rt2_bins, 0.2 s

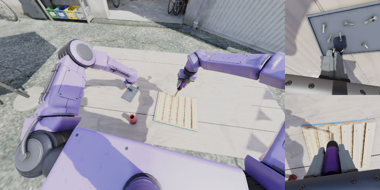R 546 -154 946, 0 0 -100, 7 -100 0, 31. L 564 237 784, 18 25 -95, -80 60 0, 4. Base. Camera 117 14 1466, 49 11 -86, 22 -97 0

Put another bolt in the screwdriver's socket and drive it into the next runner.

0 128 128 125 128 128 128 199 127 126 127 128 128 128 235 128 128 128
